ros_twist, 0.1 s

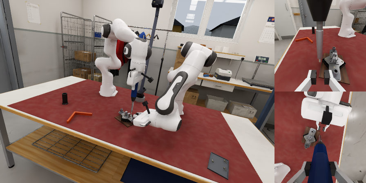R 499 77 310, 0 0 -100, 100 -3 0, 34. L 507 117 123, -24 -95 -19, -97 24 0, 15. Camera 1262 304 576, -90 -25 -35, -31 94 13

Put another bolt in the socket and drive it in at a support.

right_twist: {linear: {x: -0.130, y: -0.107, z: -0.048}, angular: {x: 0.01, y: -0.01, z: -0.46}}
right_gripper: {position: 0.024}
left_twist: {linear: {x: -0.114, y: 0.026, z: -0.058}, angular: {x: 0.02, y: 0.02, z: -0.43}}
left_gripper: {position: 0.007}
